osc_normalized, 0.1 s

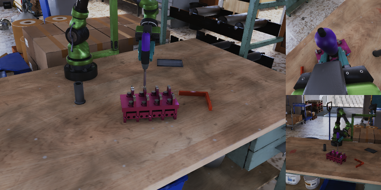R 443 101 232, 55 -47 -69, -64 -77 0, 31. Camera 1270 -463 631, -72 49 -49, 55 84 2

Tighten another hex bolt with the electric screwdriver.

[0.000, 0.000, -0.004, 0.000, 0.000, 0.000, 1.00]
